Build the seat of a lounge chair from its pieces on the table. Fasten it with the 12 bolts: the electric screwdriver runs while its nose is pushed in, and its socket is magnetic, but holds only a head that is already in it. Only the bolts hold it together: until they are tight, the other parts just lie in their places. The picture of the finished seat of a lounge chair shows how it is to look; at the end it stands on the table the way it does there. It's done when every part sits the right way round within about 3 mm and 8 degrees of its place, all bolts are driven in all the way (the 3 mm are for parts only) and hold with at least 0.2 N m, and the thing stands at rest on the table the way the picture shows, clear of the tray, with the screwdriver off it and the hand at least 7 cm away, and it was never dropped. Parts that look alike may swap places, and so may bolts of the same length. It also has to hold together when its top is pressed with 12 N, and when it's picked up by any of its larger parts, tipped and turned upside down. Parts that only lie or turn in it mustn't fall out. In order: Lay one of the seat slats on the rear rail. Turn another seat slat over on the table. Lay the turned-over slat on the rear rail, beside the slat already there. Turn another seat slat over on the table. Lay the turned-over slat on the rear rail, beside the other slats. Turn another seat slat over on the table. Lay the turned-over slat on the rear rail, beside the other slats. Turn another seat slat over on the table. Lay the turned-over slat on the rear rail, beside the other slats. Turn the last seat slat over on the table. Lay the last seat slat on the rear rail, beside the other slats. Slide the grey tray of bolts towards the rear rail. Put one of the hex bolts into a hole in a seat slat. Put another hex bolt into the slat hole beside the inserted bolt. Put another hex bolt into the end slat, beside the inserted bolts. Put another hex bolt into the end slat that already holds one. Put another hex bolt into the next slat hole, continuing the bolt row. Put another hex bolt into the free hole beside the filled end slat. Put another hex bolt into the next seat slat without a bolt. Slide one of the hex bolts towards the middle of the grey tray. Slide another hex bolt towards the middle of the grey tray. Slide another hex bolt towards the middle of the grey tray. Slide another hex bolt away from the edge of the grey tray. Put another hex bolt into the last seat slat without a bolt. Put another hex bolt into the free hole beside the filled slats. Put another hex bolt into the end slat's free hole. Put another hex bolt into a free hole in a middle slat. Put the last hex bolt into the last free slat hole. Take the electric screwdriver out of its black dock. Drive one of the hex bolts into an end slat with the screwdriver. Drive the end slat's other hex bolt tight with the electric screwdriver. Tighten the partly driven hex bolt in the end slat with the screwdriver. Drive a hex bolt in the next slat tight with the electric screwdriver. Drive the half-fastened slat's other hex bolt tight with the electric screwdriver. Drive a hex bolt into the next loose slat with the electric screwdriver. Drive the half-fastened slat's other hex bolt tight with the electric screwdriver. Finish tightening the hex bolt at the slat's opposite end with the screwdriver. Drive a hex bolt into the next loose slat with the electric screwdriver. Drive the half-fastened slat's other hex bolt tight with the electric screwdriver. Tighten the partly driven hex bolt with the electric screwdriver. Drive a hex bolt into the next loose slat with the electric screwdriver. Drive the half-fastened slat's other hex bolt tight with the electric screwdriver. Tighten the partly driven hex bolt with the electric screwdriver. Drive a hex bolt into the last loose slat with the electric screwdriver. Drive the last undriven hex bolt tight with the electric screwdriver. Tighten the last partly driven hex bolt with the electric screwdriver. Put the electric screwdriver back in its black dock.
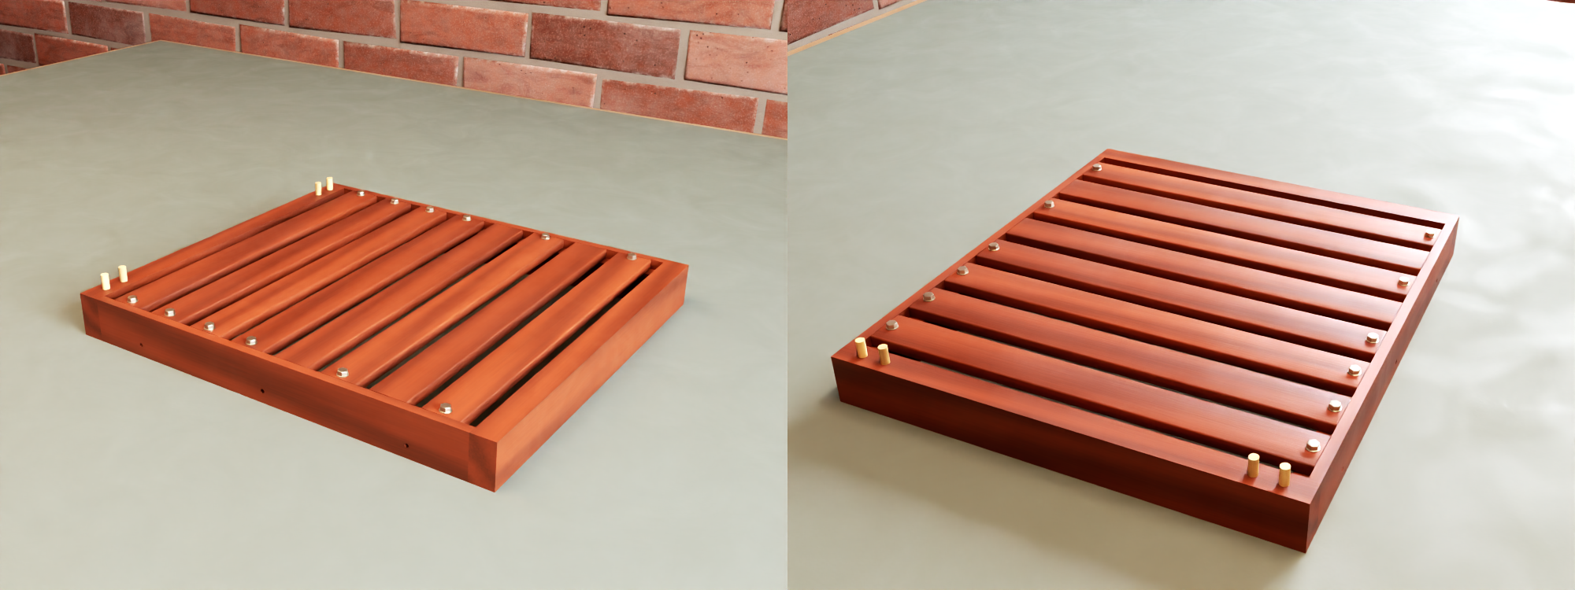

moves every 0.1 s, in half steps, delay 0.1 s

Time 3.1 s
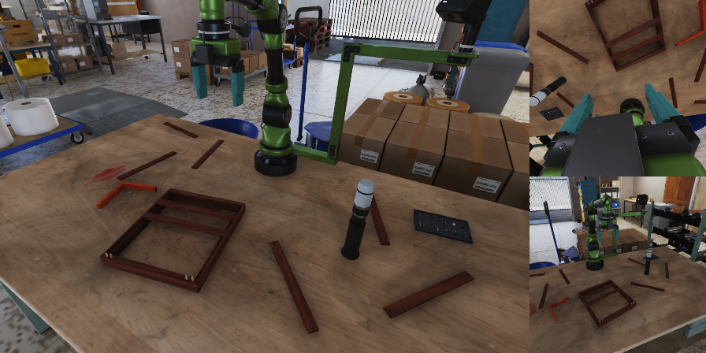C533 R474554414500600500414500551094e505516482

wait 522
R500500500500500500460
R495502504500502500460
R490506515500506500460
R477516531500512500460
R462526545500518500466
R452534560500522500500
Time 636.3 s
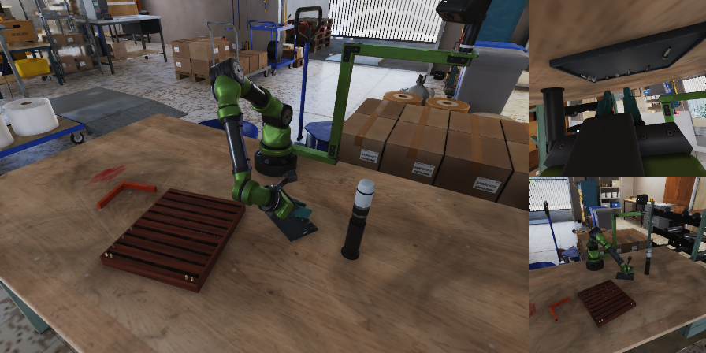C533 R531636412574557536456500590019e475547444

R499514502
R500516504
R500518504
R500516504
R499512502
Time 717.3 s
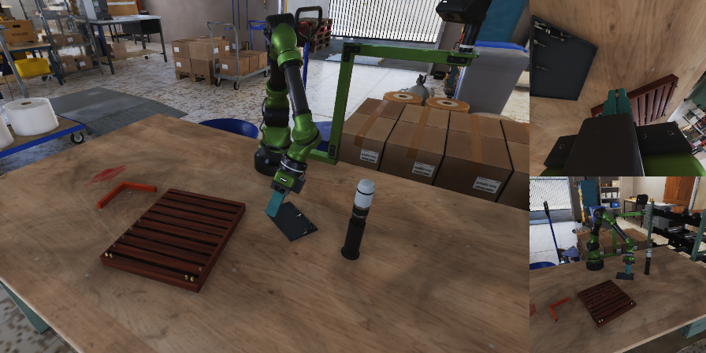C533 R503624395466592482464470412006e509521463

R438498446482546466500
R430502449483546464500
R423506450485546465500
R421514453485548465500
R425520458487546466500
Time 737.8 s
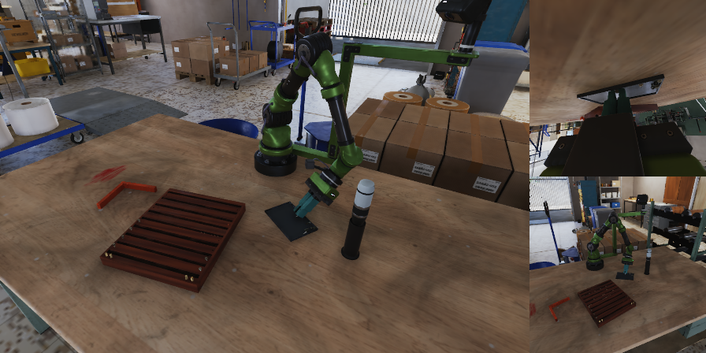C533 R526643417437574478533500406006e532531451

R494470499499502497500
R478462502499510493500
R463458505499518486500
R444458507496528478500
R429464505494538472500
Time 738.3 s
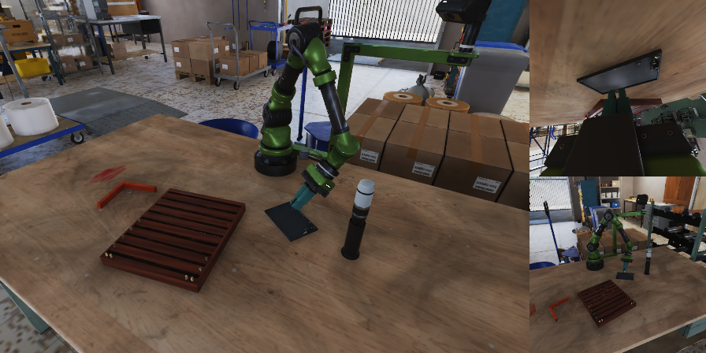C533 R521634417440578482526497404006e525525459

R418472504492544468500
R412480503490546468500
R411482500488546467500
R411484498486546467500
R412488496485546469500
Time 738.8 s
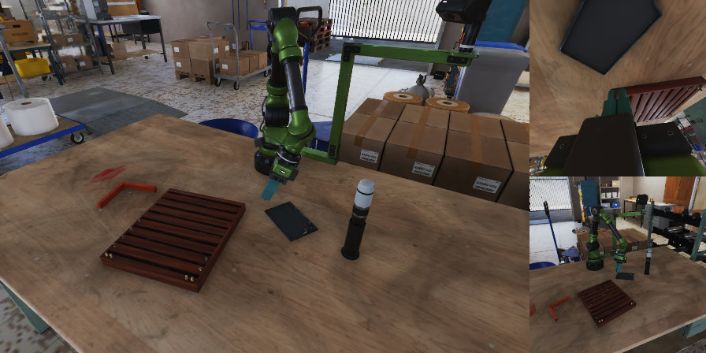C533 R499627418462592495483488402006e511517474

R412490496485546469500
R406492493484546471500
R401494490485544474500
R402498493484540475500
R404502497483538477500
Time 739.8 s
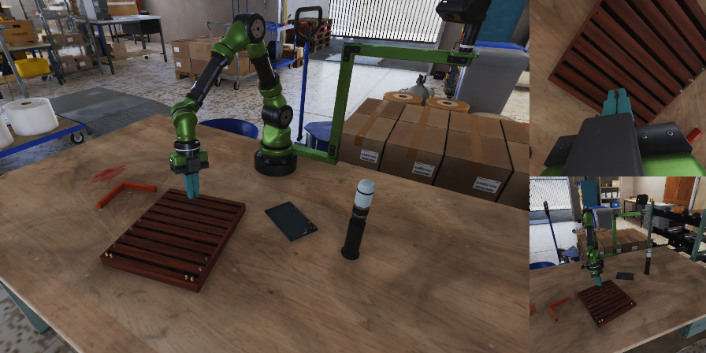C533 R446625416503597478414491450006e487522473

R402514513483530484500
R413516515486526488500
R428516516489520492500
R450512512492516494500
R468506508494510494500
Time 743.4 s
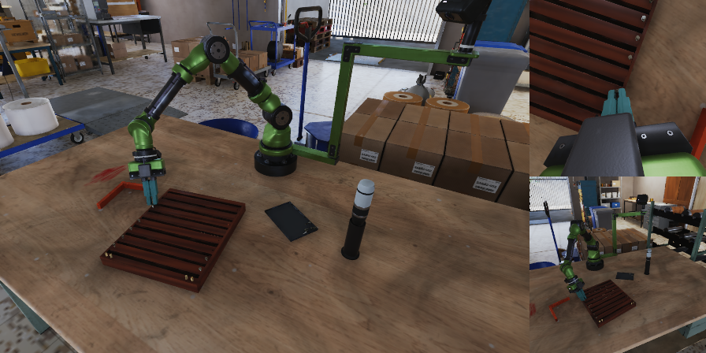C533 R415636421509591460402500479006e464535474

hold
hold
R500502500
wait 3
R502504501
hold
hold
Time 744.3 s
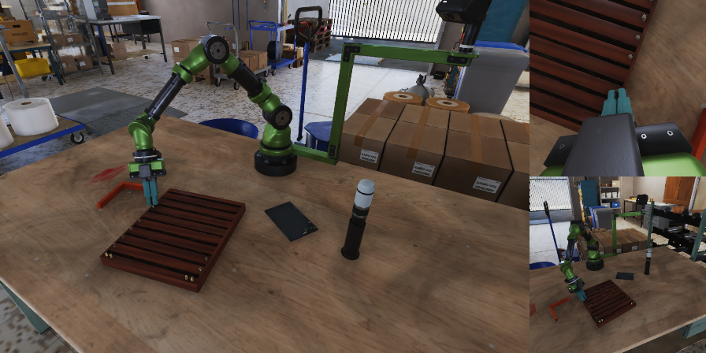C533 R416637421509591460402500479006e463535474

hold
hold
hold
hold
R500500500500500500514
R500500500500500500505
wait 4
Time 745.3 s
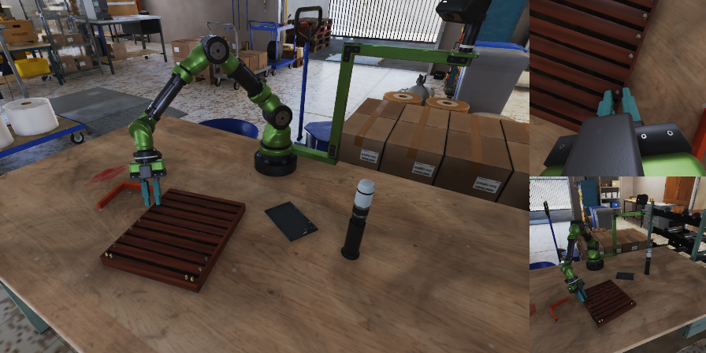C533 R416637421509591460402500479020e463535474

hold
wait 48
R498496499
R498492499
R502484501
R507476499
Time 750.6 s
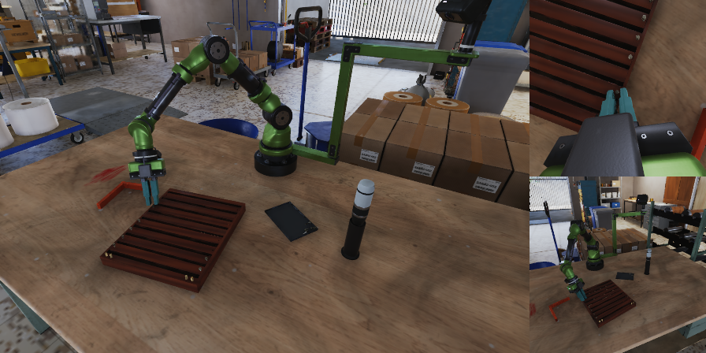C533 R415636421509591460402500479011e464535474

R520470492501498498521
R537470486504496497500
R560474482506496497500
R581482480509496496500
R594488480511494497500
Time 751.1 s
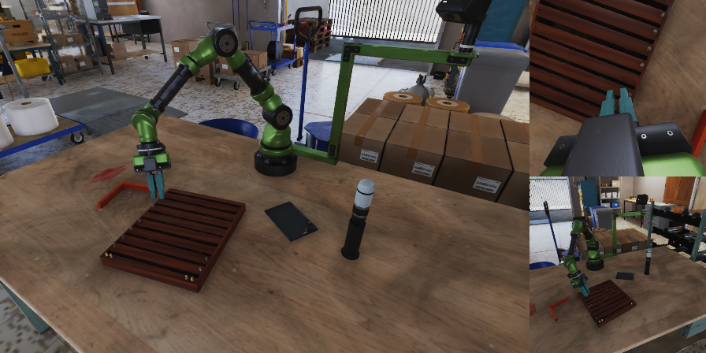C533 R424629419511592462403502477012e471530474

R600492483511494497500
R604494488512494495500
R608496489512494495500
R607500491513494498500
R603504494512494499500
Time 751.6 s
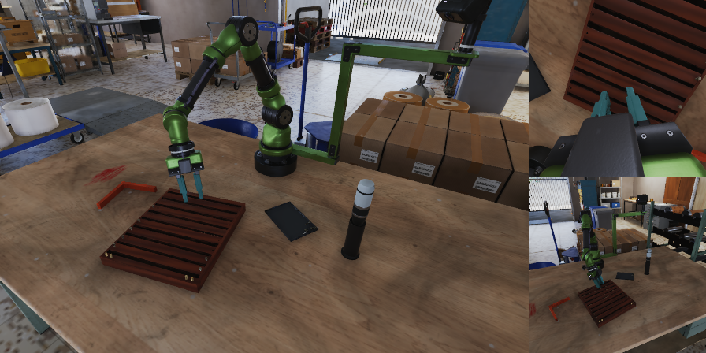C533 R452626414515595473404508473032e485522473

R599506496512494499500
R597506497513494500500
R598504498514492503500
R602502500514492503500
R602504500513494505500
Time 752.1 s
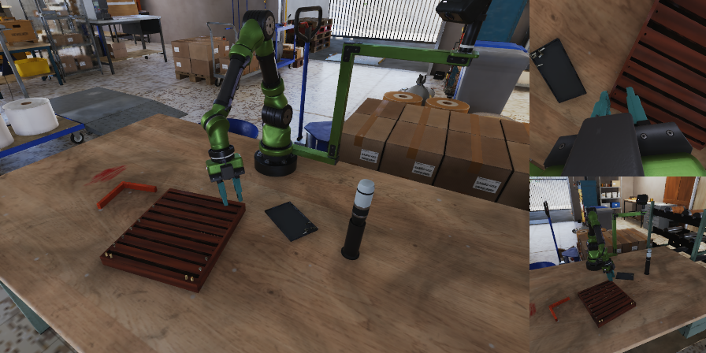C533 R480628413515598486406510468032e497519473

R599510496512494507500
R599516494511492508500
R598520495511492508500
R597520497509494509500
R598522498508494511500
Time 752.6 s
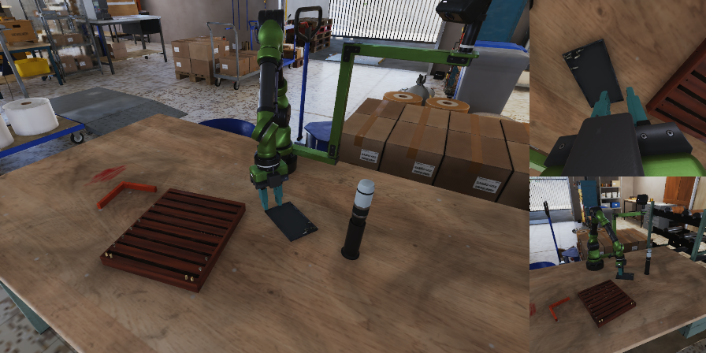C533 R508631412509600499408507462032e506519469

R591522499506494510500
R578522499504496509500
R558520497503498506500
R538514497503498504500
R520508497501498503500
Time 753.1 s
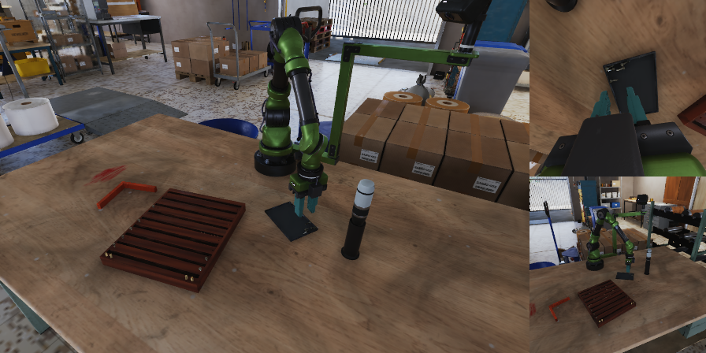C533 R531637412499600504409501458032e515523460

hold
hold
hold
hold
hold
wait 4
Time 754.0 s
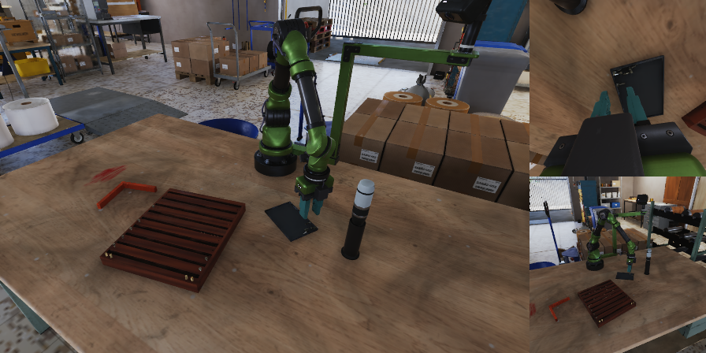C533 R534638412498600505409500458032e516524459

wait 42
R500502500500500500497
R497506501
R496512500500502500500
R497520501500504500497
R499522502
R500516500500502500497
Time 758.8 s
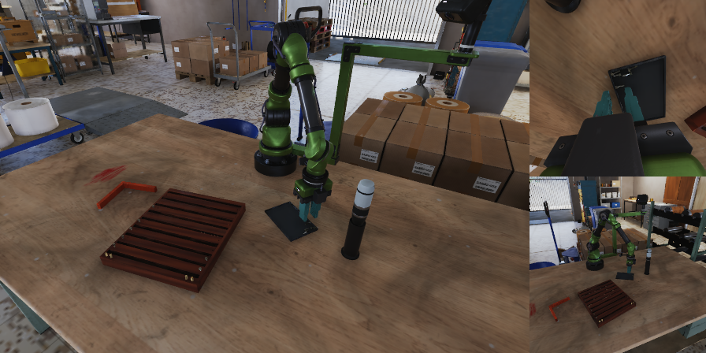C533 R533641412498600505409500459026e516525457

R500510500
R501506498500500500497
hold
R500502500498500499497
R501504503
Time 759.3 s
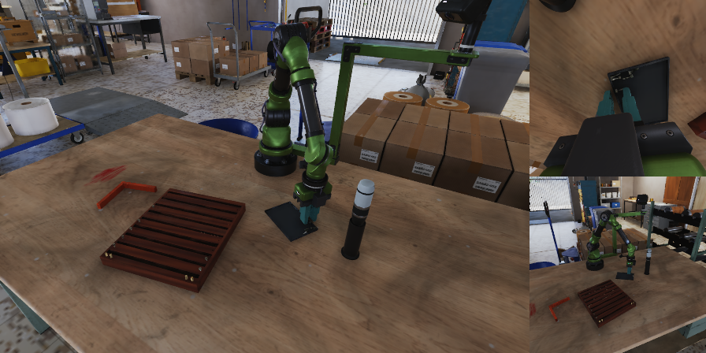C533 R533644411498600505409500459017e517526455

R499502502500500500497
hold
R500500500500500500497
hold
R500500500500500500497
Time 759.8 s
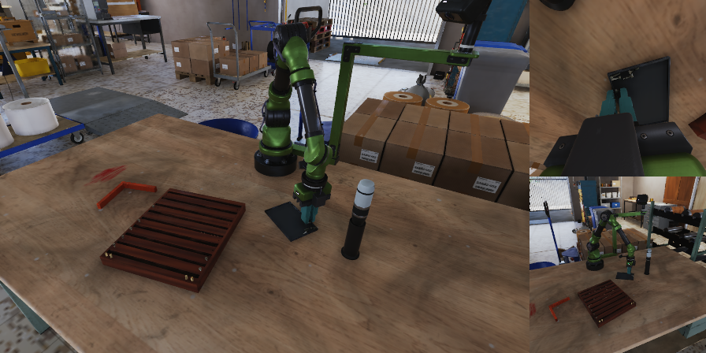C533 R533644412498600504409500460011e517526455

R500500500
R500500500500500500497
hold
hold
hold
hold
R500500500500500500507
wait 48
R500498500
R500494500
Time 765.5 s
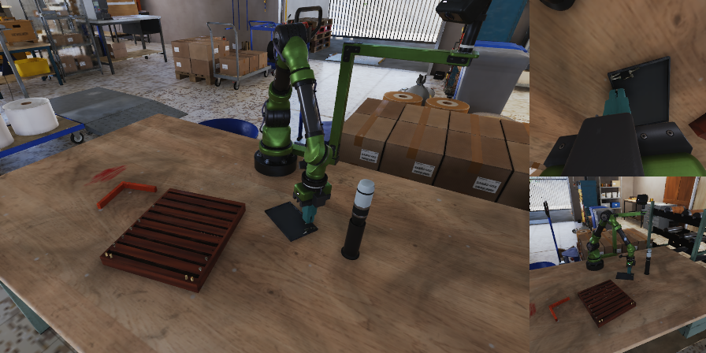C533 R533644412498600504409500460002e517526455

R495492504500498500500
R485492510
R474496520500496500500
R463500528500494500500
R463502530502494501500
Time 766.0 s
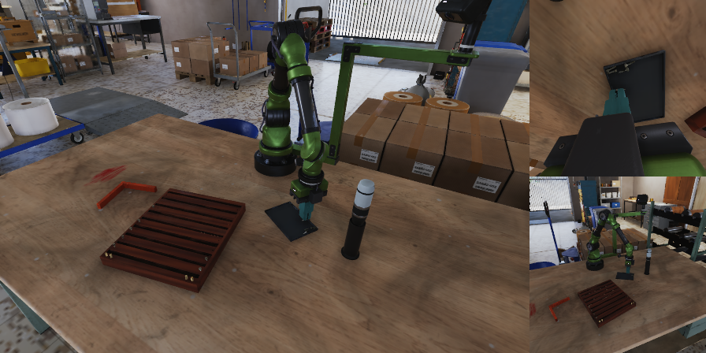C533 R530642414498600504409500458002e515524458

R468502526502496501500
R477506517
R488508510500498500500
R495506504
R497504501
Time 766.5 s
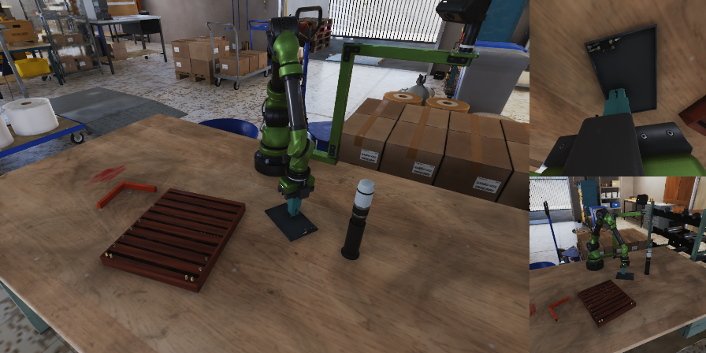C533 R522644420498600505411500454002e512522461

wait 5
R500500500500500500514
R500500500500500500506
hold
hold
hold
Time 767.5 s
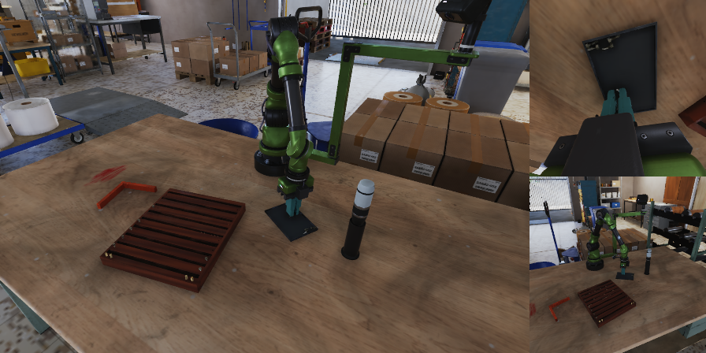C533 R522644420498600505411500454007e512523460

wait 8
R500498500
R500494500
R505488496500500500525
R511482488
R525480475498494499500
R541482458495490497500
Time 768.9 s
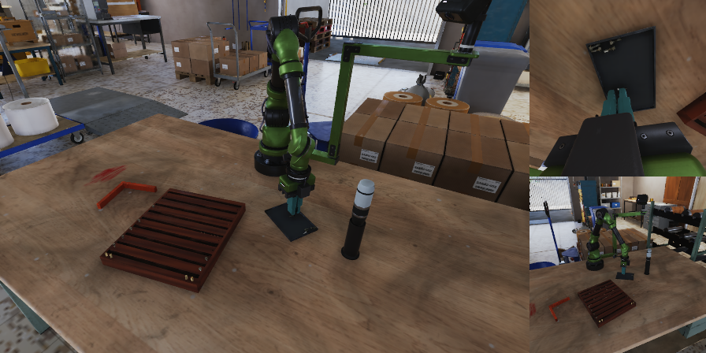C533 R523641419498600505411500454007e512522462

R551488443491486495500
R559492436490480493500
R553494442492480494500
R538496459493486496500
R521498477495492497500
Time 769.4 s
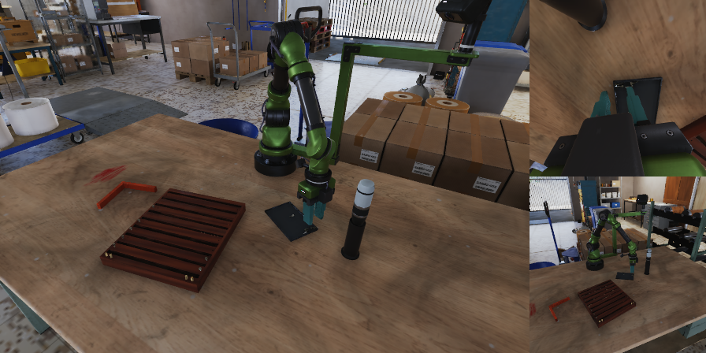C533 R537638404502600498419501442032e515525456

hold
hold
hold
hold
hold
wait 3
